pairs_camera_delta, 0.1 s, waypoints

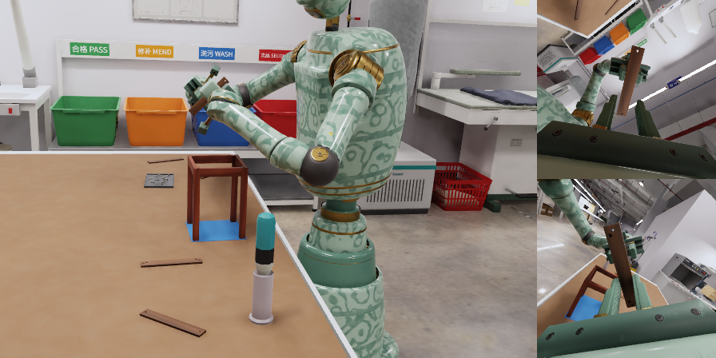R -186 -229 1683, 19 29 -94, -66 -67 -34, 22. L -149 -237 1628, -20 -29 94, -65 -67 -34, 32. Base. Camera 588, 5 -96 -28

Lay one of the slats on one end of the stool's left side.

R: position x=+0 y=+0 z=+0 rotation rx=+0.3 ry=+0.1 rz=+0.0 grip=-6 | L: position x=-6 y=-6 z=+22 rotation rx=-0.4 ry=+0.1 rz=+0.3 grip=-1 | base forward=+0 left=+0 turn_left=+0.0
